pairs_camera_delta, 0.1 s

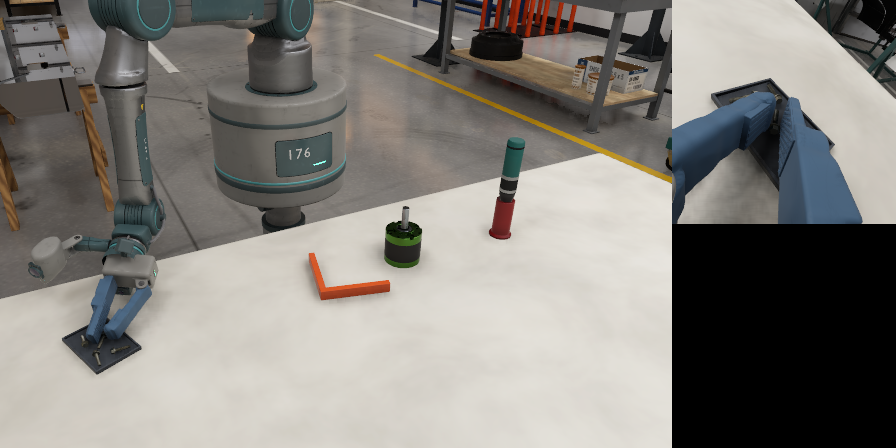R -387 178 911, -5 78 -63, -100 -9 -2, 10. Base. Camera 635, 1 -87 -50

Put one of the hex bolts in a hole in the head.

position x=+0 y=-5 z=-3 rotation rx=+0.1 ry=+0.0 rz=+0.1 grip=-3 | base forward=+0 left=+0 turn_left=+0.0
